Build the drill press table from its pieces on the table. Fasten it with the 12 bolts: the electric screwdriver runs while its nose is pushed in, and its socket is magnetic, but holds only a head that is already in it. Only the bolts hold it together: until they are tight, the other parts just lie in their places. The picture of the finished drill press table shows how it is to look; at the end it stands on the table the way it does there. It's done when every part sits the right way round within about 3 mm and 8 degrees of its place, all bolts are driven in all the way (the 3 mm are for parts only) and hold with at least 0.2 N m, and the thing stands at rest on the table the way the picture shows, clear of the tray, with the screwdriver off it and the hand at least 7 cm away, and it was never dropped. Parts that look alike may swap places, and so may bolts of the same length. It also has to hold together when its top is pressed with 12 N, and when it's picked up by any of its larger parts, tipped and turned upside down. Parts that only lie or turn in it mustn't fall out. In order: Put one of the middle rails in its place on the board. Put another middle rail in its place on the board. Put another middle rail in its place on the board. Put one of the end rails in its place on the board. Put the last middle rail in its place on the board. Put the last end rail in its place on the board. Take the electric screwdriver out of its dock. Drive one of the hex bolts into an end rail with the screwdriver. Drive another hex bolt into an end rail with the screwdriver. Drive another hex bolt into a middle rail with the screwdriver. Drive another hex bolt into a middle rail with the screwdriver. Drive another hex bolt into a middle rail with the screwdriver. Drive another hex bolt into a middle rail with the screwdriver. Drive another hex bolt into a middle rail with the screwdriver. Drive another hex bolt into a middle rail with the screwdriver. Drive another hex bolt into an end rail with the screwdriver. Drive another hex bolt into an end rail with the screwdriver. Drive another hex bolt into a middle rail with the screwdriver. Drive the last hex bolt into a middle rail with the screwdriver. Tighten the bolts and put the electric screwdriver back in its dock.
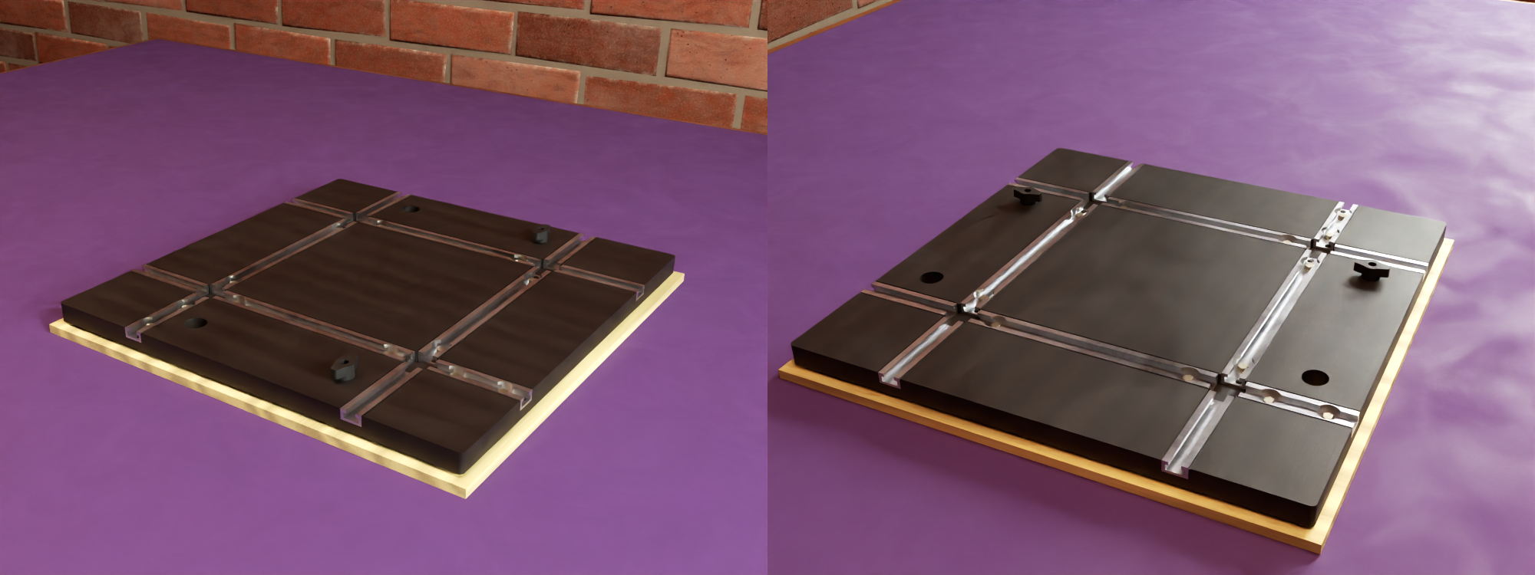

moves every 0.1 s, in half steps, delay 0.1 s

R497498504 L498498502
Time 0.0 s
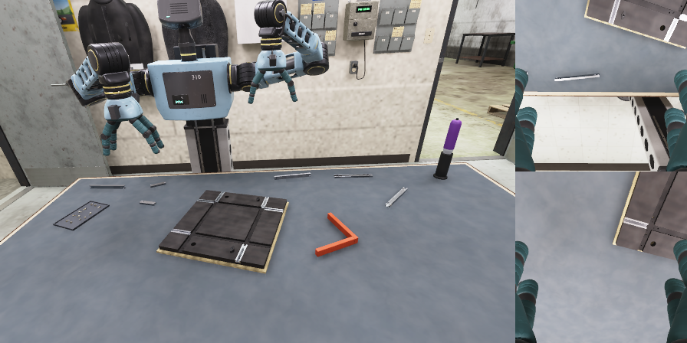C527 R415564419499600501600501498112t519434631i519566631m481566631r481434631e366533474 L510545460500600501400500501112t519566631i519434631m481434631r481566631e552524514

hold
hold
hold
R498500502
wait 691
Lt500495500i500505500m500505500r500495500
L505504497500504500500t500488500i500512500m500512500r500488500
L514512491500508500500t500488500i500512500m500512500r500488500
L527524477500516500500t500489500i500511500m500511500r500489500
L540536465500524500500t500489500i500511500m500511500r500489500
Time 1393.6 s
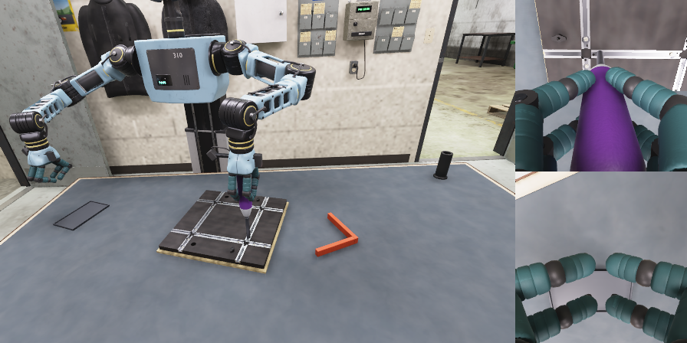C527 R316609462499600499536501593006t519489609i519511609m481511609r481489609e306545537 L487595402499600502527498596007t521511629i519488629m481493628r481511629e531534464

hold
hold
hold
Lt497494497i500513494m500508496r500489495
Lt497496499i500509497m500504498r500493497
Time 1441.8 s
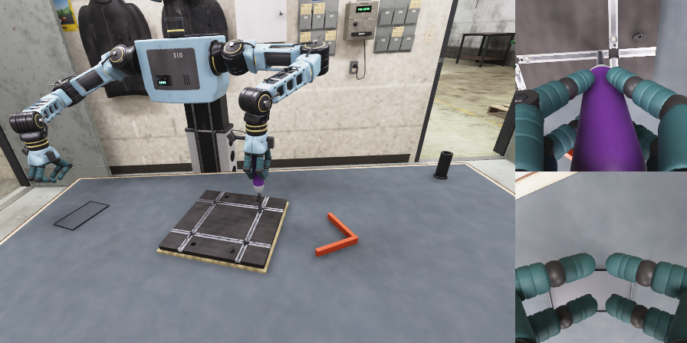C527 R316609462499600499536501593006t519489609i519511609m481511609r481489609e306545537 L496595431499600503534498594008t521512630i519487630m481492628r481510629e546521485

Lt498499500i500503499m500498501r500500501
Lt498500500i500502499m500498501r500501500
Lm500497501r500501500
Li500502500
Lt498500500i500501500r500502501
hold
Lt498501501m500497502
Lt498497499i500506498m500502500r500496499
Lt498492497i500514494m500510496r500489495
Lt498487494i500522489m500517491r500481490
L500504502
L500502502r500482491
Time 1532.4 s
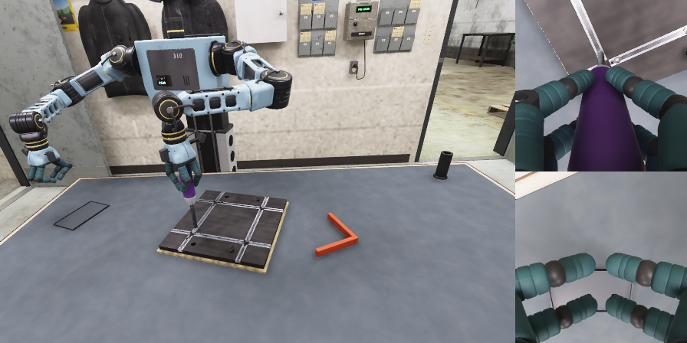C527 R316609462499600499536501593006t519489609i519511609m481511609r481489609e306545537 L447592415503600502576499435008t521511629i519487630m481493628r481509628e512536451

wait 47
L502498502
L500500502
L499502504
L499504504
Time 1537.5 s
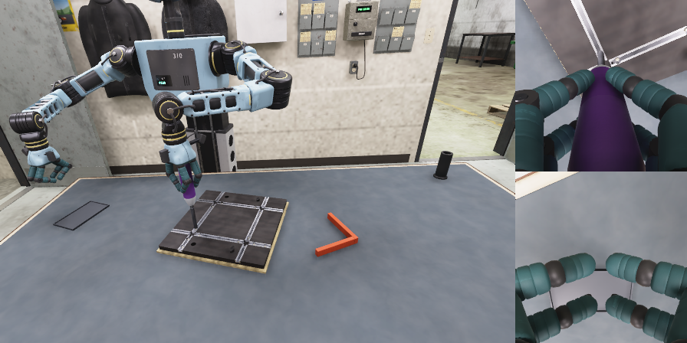C527 R316609462499600499536501593006t519489609i519511609m481511609r481489609e306545537 L447593415503600502576500435008t521511629i519487630m481493628r481509628e512536451

hold
L502502502
L502504502
L502506502
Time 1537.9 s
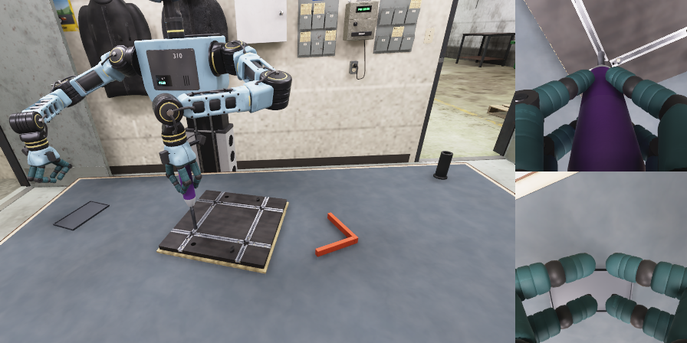C527 R316609462499600499536501593006t519489609i519511609m481511609r481489609e306545537 L447594415503600502576500435008t521511629i519487630m481493628r481509628e512537451

L502508502
L502508502
L502508502
L502510502
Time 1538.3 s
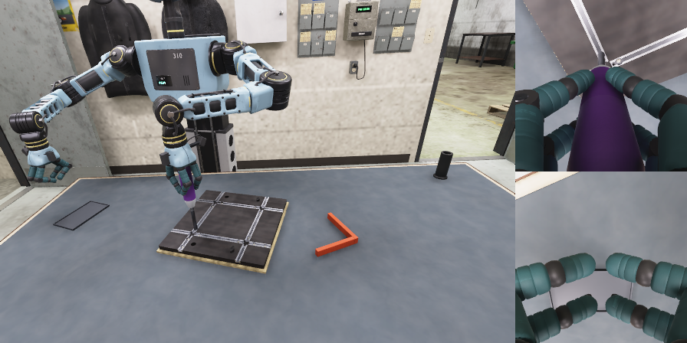C527 R316609462499600499536501593006t519489609i519511609m481511609r481489609e306545537 L447595415503600502576499435008t521511629i519487630m481493628r481509628e512537451

hold
hold
L502506502
Lt496489495m500513493
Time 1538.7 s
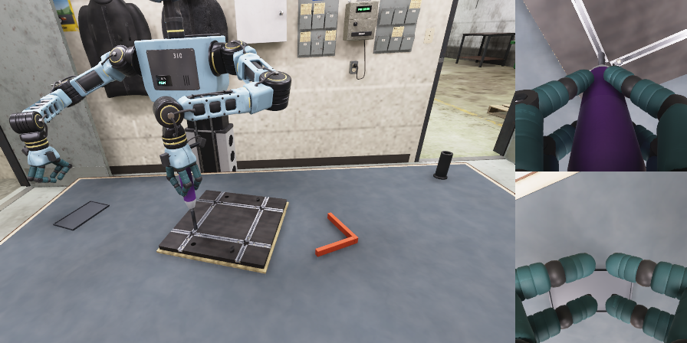C527 R316609462499600499536501593006t519489609i519511609m481511609r481489609e306546537 L447595415503600502576499435007t522510629i519487630m481494628r481509628e511537451

hold
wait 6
Lt497489495i500521490m500513493r500484492
Lt497493497i500515494m500508496r500490496
Lt497495498i500511496m500504498r500494498
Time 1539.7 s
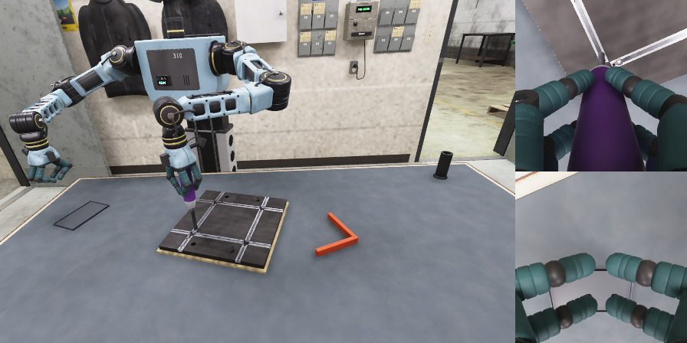C527 R316609462499600499536501593006t519489609i519511609m481511609r481489609e306546537 L447595415503600502576499435007t522511629i519487630m481494628r481509628e511537451

Lt497497499i500507497m500501499r500497499
Lt497498500i500505499m500499501r500499500
Lt497499500i500504499m500498501r500500501
Lt497499500i500503499m500497501r500501501
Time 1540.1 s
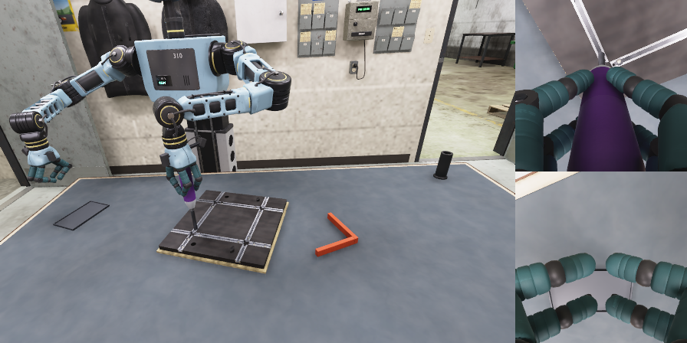C527 R316609462499600499536501593006t519489609i519511609m481511609r481489609e306546537 L447595415503600502576499435009t521512630i519486630m481493628r481509629e511537451

Lt497500500m500497501r500502501
Li500502499
Lm500497502r500503501
Lm500496502
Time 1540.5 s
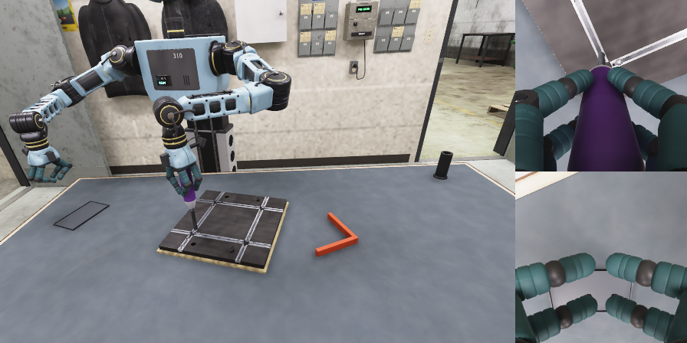C527 R316609462499600499536501593006t519489609i519511609m481511609r481489609e306546537 L447595415503600502576499435010t521512630i519486630m481492629r481509629e511537451

Lt498500500i500501500
hold
Lt498496499i500507498m500502499r500497499
Lt498491496i500516493m500510495r500489495
Lt497486494i500522489m500516491r500483491
Lm500516492
L502502502
L502498502
L502490502
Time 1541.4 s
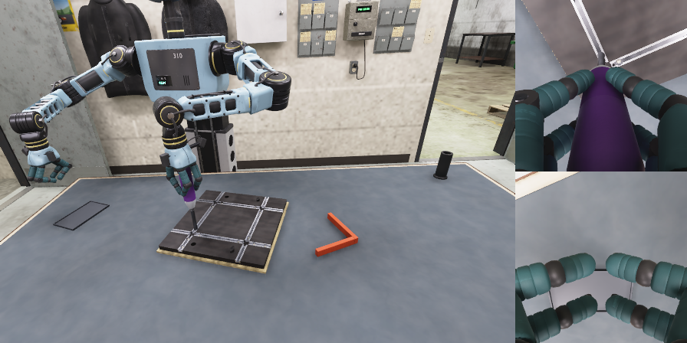C527 R316609462499600499536501593006t519489609i519511609m481511609r481489609e306546537 L447595415503600502576499435008t521511630i519487630m481493628r481509628e511537451

L502482502
L504468503
L504450503
L503446505
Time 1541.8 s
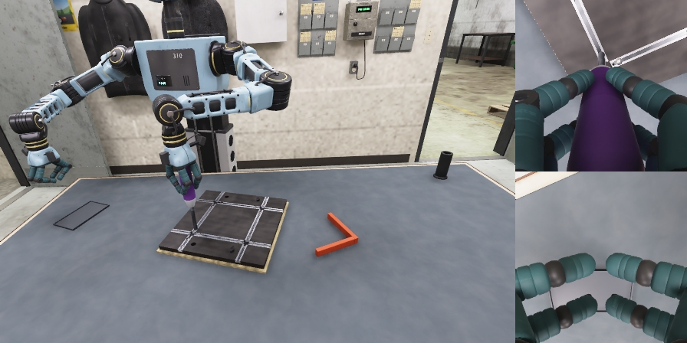C527 R316609462499600500536501593006t519489609i519511609m481511609r481489609e306546537 L447593415503600502576499435008t521511630i519487630m481493628r481509628e512537451

L503454505
L502468502
hold
hold
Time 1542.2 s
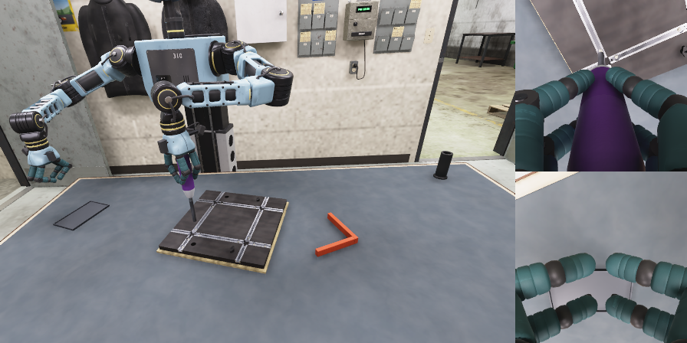C527 R316609462499600499536501593006t519489609i519511609m481511609r481489609e306545537 L447586415503600502576499435008t521511630i519487630m481493628r481509628e512534450

hold
L502496502
hold
hold
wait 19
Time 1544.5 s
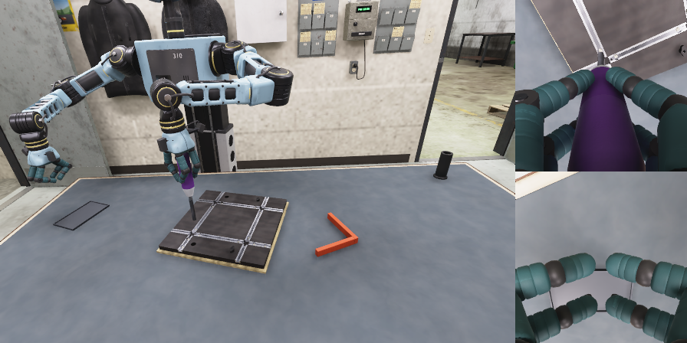C527 R316609462499600499536501593006t519489609i519511609m481511609r481489609e306545537 L447585415503600502576500435008t521511630i519487630m481493628r481509628e512534450

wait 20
L503496507
L505496517500496500500
L509494533500490500500
L514494550500484500500
L522492568500480500500
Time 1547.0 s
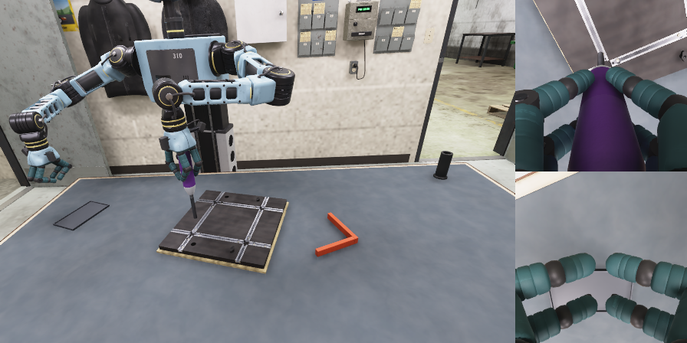C527 R316609462499600500536501593006t519489609i519511609m481511609r481489609e306545537 L448585418503600502578499437008t521511630i519487630m481493628r481509628e514534451

L527494585500474500500
L529498596500470500500e551492531
L527504598502470500500
L525512587502474500500
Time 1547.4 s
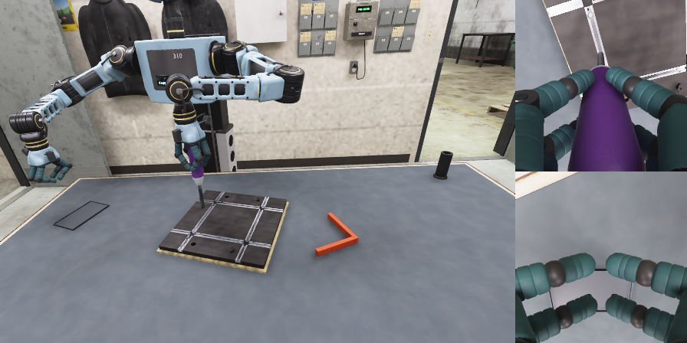C527 R316609462499600500536501593006t519489609i519511609m481511609r481489609e306546537 L452584431502600502586499449008t521511630i519487630m481493628r481509628e521534455

L522522572502478498500
L516528552502484498500
L509528533502490498500
L507524518502494500500
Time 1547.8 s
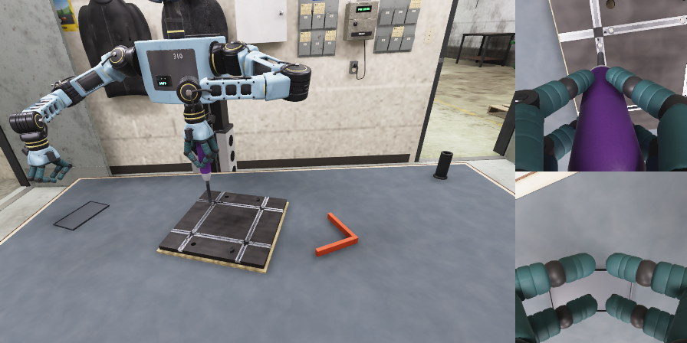C527 R316609462499600499536501593006t519489609i519511609m481511609r481489609e306546537 L455588443502600502592499460008t521511630i519487630m481493628r481509628e527534460

L504518511
L503512507
hold
hold
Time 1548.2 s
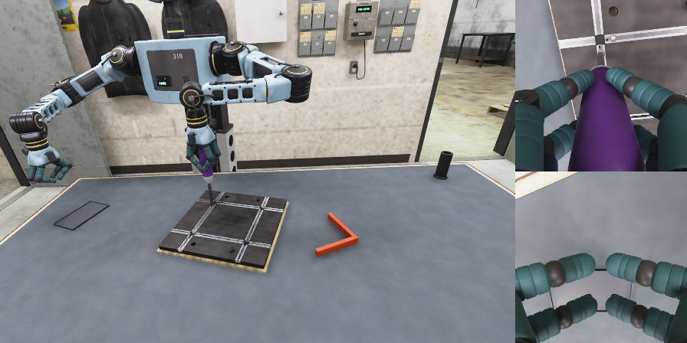C527 R316609462499600499536501593006t519489609i519511609m481511609r481489609e306546537 L455592444502600503592500461008t521511630i519487630m481494628r481509628e528535461

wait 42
L502498500
L502500500
L502502500
L502502502
L502502502
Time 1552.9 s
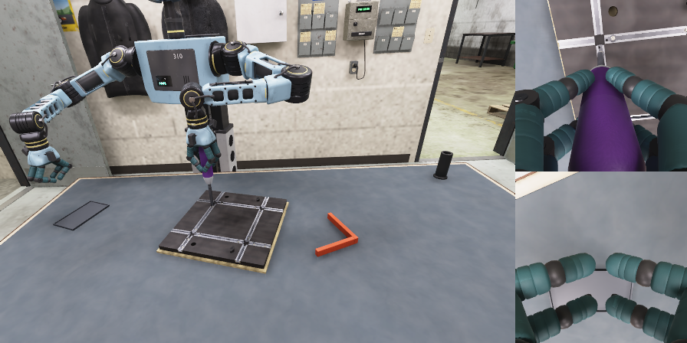C527 R316609462499600499536501593006t519489609i519511609m481511609r481489609e306546537 L456592444502600503592500461008t521511630i519487630m481494628r481509628e528535461

L502502502
L502504502
L502504502
L502504502
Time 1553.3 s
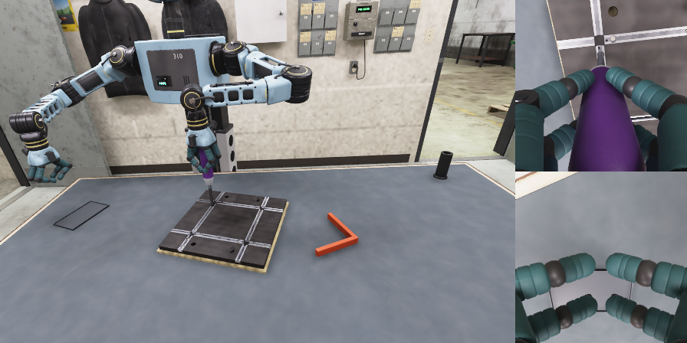C527 R316609462499600499536501593006t519489609i519511609m481511609r481489609e306546537 L456593444502600503592500461008t521511630i519487630m481494628r481509628e528535461

L502504502
L502506502
L502508502
L502510502
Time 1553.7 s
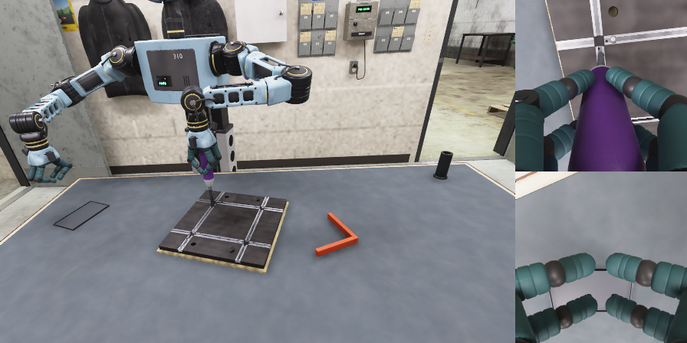C527 R316609462499600499536501593006t519489609i519511609m481511609r481489609e306546537 L456594444502600503592500461008t521511630i519487630m481494628r481509628e528536462

L502512502
L502510500
L502508500
hold
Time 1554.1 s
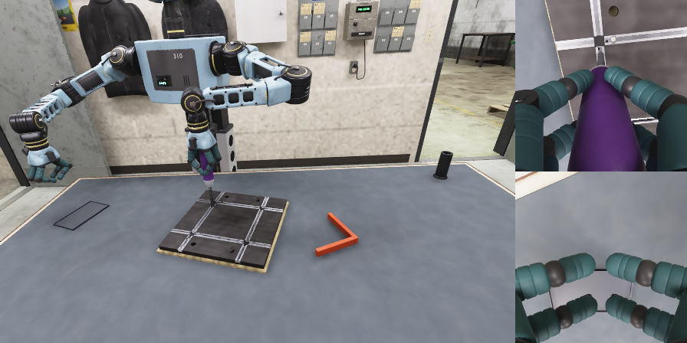C527 R316609462499600499536501593006t519489609i519511609m481511609r481489609e306546537 L456595444502600503592499462007t522510629i519486630m481495628r481509628e528536462

hold
hold
hold
hold
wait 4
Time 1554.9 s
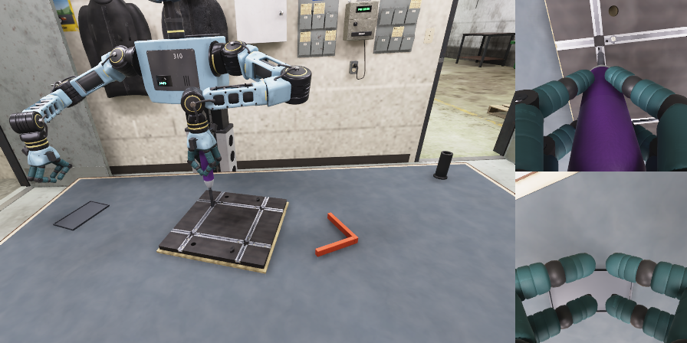C527 R316609462499600499536501593006t519489609i519511609m481511609r481489609e306546537 L456595444502600503592499461007t522510630i519487630m481494628r481509628e528536462

hold
Lt497489495i500520491m500512493r500485493
Lt497493497i500514494m500507497r500491496
Lt497496498i500510496m500503498r500495498
Lt497498499i500507498m500501500r500497500
Lt497498499i500506498m500499500r500499500
Lt497499500i500504499m500498501r500500501
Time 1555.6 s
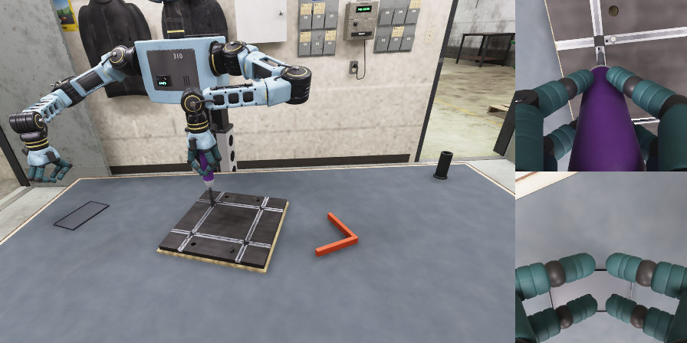C527 R316609462499600499536501593006t519489609i519511609m481511609r481489609e306546537 L456595444502600503592499462009t521512630i519487630m481493628r481509629e528536462

Li500503499m500497501r500501501
Lt497500500r500502501
Li500502500m500497502r500503501
Lm500497502
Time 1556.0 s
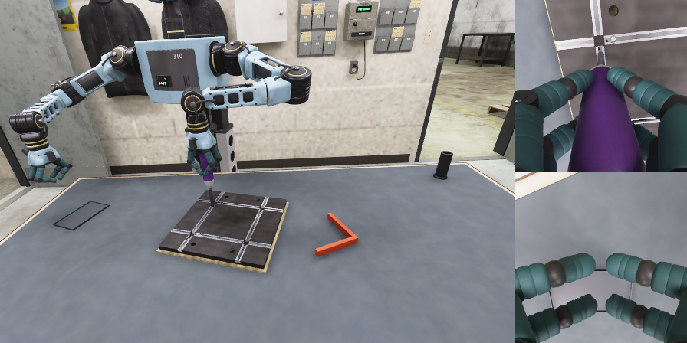C527 R316609462499600499536501593006t519489609i519511609m481511609r481489609e306546537 L456595444502600503592499462010t521512630i519486630m481492628r481509629e528536462

Lm500496502
Li500501499r500503501
Lt498500500
L504504503
L502500502i500501500
L502496502
L502494502r500504501
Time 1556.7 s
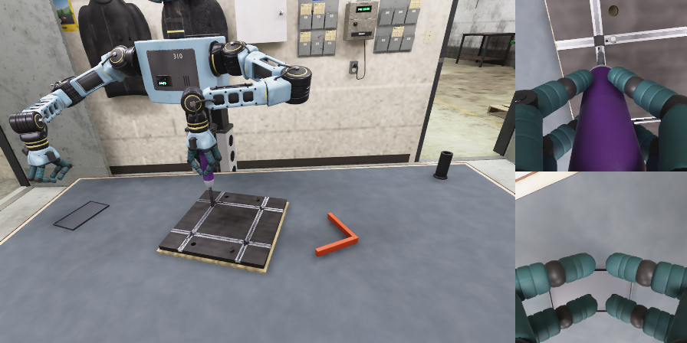C527 R316609462499600499536501593006t519489609i519511609m481511609r481489609e306546537 L456595444502600503592499462011t521513630i519486630m481492629r481509629e528536462

L502494502
hold
L504498503
L504498503498500502500
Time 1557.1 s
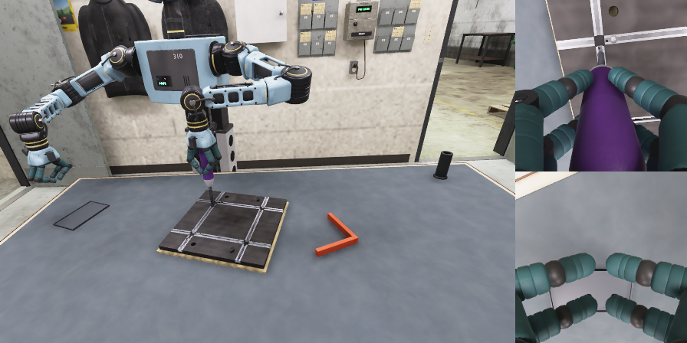C527 R316609462499600499536501593006t519489609i519511609m481511609r481489609e306546537 L456594444502600503592500462011t521513630i519486630m481492629r481510629e528536461

L504498503497500504500
L504498503497500505500
L504498503497500505500
L504498503497500505500
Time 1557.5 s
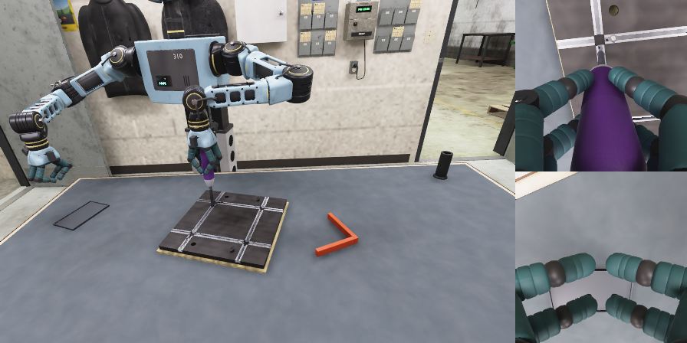C527 R316609462499600499536501593006t519489609i519511609m481511609r481489609e306546537 L456594444500600502592501462011t521513630i519486630m481491629r481511629e529535462

hold
L504502503m500497501r500502501
L502504502
L502508502
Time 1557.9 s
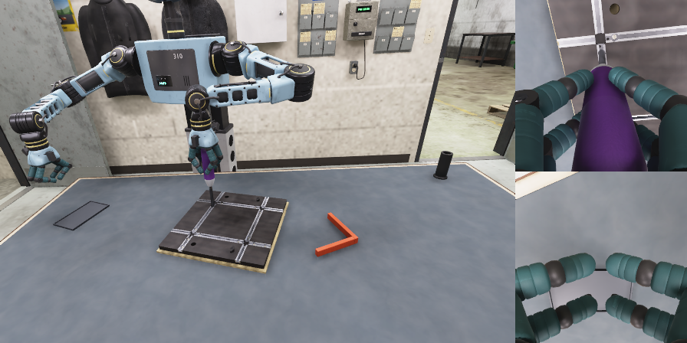C527 R316609462499600499536501593006t519489609i519511609m481511609r481489609e306546537 L456594444498600501592502462011t521513630i519486630m481489630r481512629e530535464

hold
hold
hold
hold
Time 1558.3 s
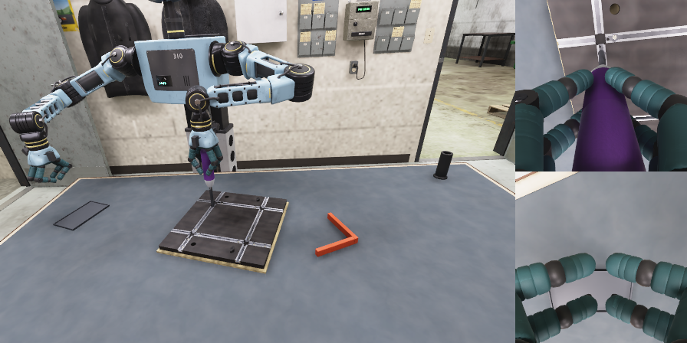C527 R316609462499600499536501593006t519489609i519511609m481511609r481489609e306546537 L456595444498600501592502462008t521511629i519486630m481487630r481516631e531535464

hold
hold
hold
hold
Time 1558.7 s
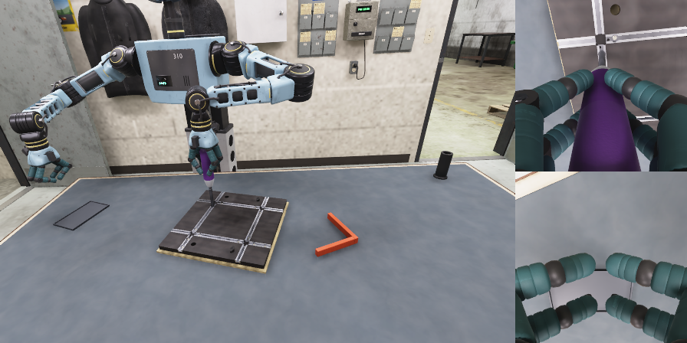C527 R316609462499600499536501593006t519489609i519511609m481511609r481489609e306546537 L456595444498600501593502462008t520510629i519486630m481487631r481517631e531535464

hold
hold
hold
hold
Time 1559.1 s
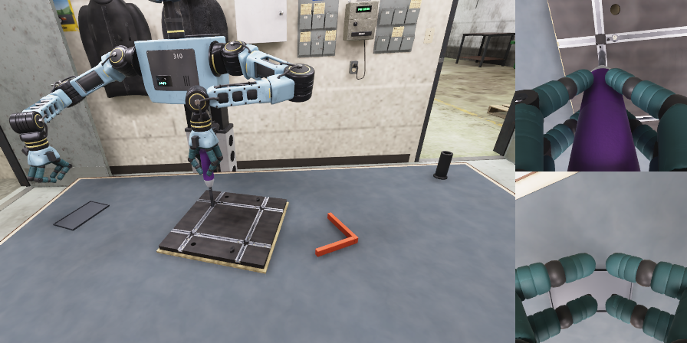C527 R316609462499600499536501593006t519489609i519511609m481511609r481489609e306546537 L456595444498600501593502462008t520511629i519486630m481487631r481517631e531535464

Lt499500501i500504499m500504499r500493498
Lt499495498i500512495m500512495r500485494
Lt498490496i500520491m500519491r500477490
L502504500t498492495i500521489m500519489r500475488
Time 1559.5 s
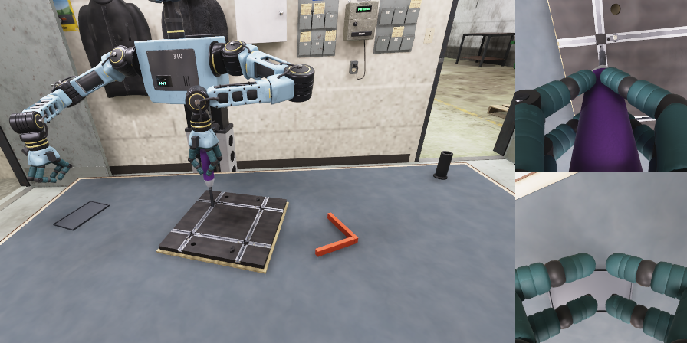C527 R316609462499600499536501593006t519489609i519511609m481511609r481489609e306546537 L456595444498600501593502462002t521508629i519489630m481489630r481515631e531535464

Li500519490
L502500502m500519490
L502494502
L504482503
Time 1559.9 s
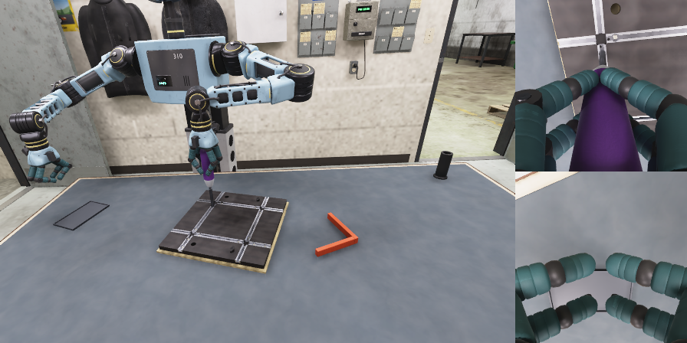C527 R316609462499600499536501593006t519489609i519511609m481511609r481489609e306546537 L456595444498600501592502462001t521507628i519490629m481490629r481514631e531535464

L504472503
L504454503
L502448502
L502452502
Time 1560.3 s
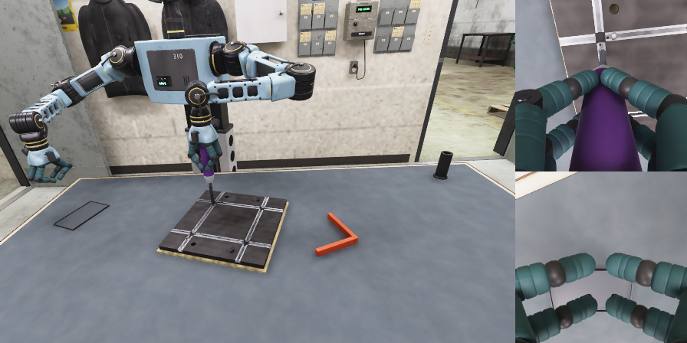C527 R316609462499600500536501593006t519489609i519511609m481511609r481489609e306546537 L457590444498600501592502462001t521507628i519490629m481490630r481514631e531534464

L500464500
L500478500
hold
hold
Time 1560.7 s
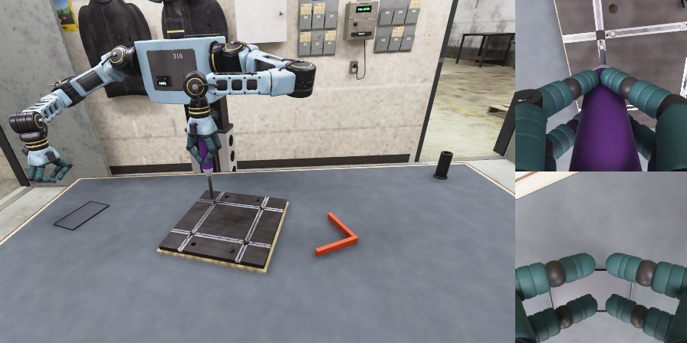C527 R316609462499600500536501593006t519489609i519511609m481511609r481489609e306546537 L457585444498600501592502461001t521507628i519490629m481490630r481514631e531532463

hold
hold
L502498502
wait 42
L504496503500502502500
L507498508500508500500
L514500511498514500500
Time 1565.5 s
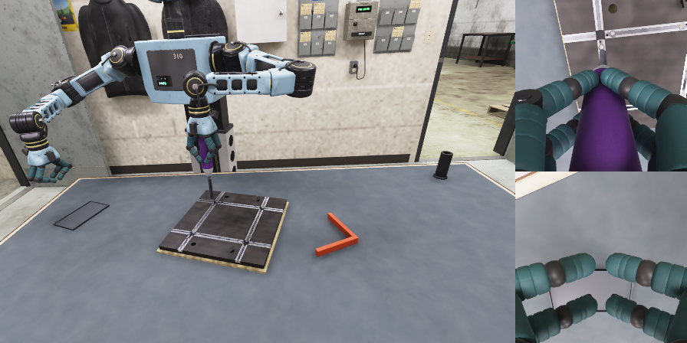C527 R316609462499600499536501593006t519489609i519511609m481511609r481489609e306546537 L457585444498600501592502461001t521507628i519490629m481490630r481514631e531532463

L521504517498520500500
L526510520498524500500
L528518522500526498500
L526524520500524498500
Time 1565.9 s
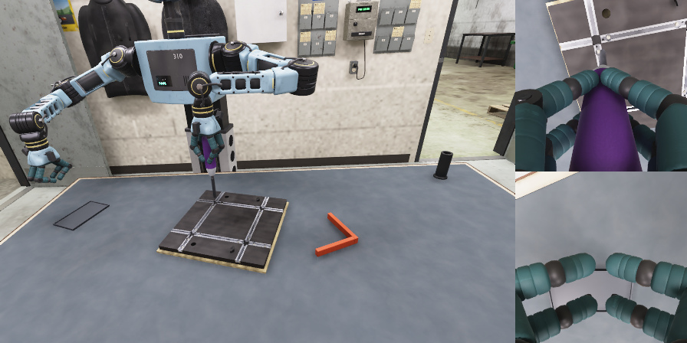C527 R316609462499600499536501593006t519489609i519511609m481511609r481489609e306546537 L459586446498600500588502452001t521507628i519490629m481490630r481514631e534531466

L517526516500518498500
L512526511500512500500
L505522507
L502514502
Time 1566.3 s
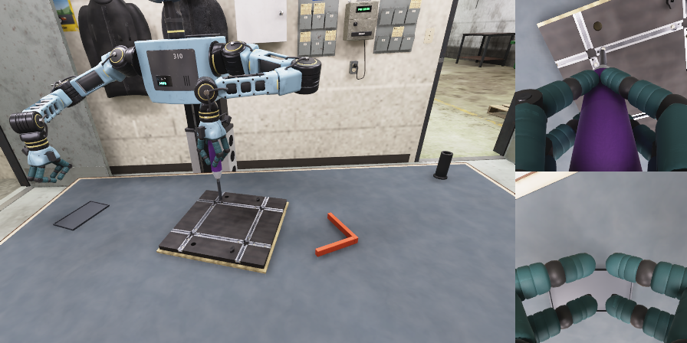C527 R316609462499600499536501593006t519489609i519511609m481511609r481489609e306546537 L463590449499600501582501443000t521507628i519490629m481490630r481514631e536531469

hold
L500502502
hold
hold
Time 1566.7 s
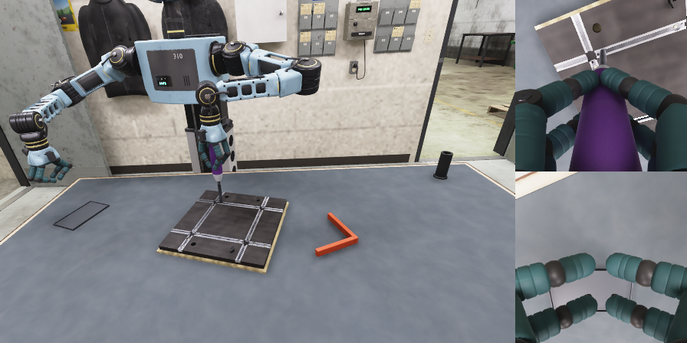C527 R316609462499600499536501593006t519489609i519511609m481511609r481489609e306546537 L463592449499600501581502442000t521507628i519491629m481490630r481514631e536531470

hold
L502496502
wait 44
L502500500
hold
L500502500
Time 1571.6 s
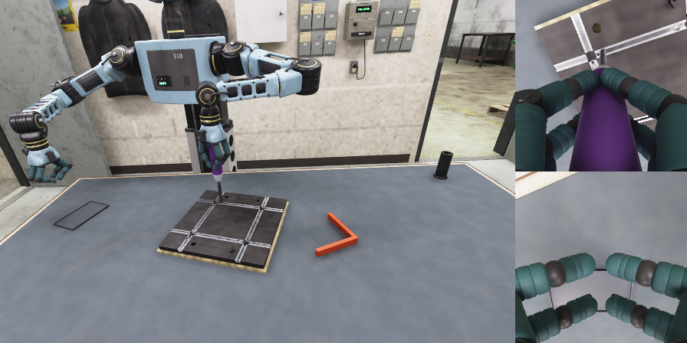C527 R316609462499600499536501593006t519489609i519511609m481511609r481489609e306546537 L463593449499600501581502442000t521507628i519491629m481490630r481514631e536531470

L500502500
L500502502
L500502502
L500504502
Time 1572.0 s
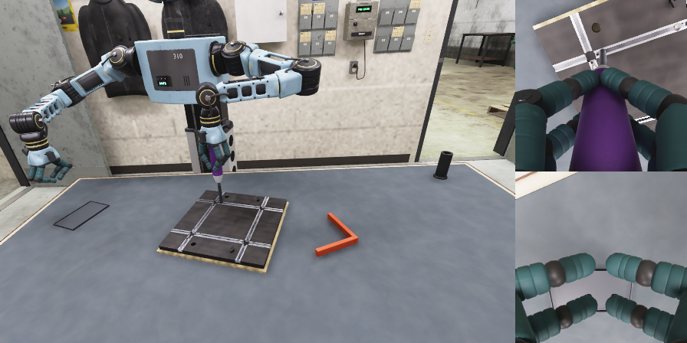C527 R316609462499600499536501593006t519489609i519511609m481511609r481489609e306546537 L463594448499600501581502442000t521507628i519491629m481490630r481514631e536532469

L502504500
L502506502
L502506502
L502508502
